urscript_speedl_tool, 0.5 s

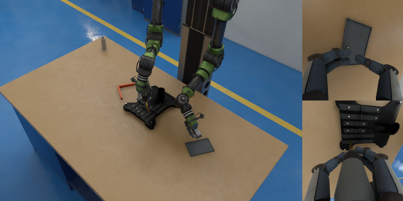R -14 1122 1130, 15 98 11, 58 -18 79, 19, tips 0 -23 144, 12 13 146, -12 14 147. L 284 1274 958, 31 90 -31, 34 -40 -85, 9, tips 0 14 129, 12 -12 130, -12 -12 131. Base. Camera 1330, 1 71 70, 100 -2 0

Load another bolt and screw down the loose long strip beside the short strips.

speedl(in_tool([0.007, 0.018, 0.029, 0.18, 0.13, -0.01]), a=5) # right
rq_move(247) # right
set_thumb([0.000, 0.000, 0.000]) # right
set_index([0.000, 0.000, 0.000]) # right
set_middle([0.000, 0.000, 0.000]) # right
speedl(in_tool([0.004, 0.050, 0.049, 0.41, -0.01, -0.52]), a=5) # left
rq_move(236) # left
set_thumb([0.000, 0.000, 0.000]) # left
set_index([0.000, 0.000, 0.000]) # left
set_middle([0.000, 0.000, 0.000]) # left
set_base([0.000, 0.000, 0.000])
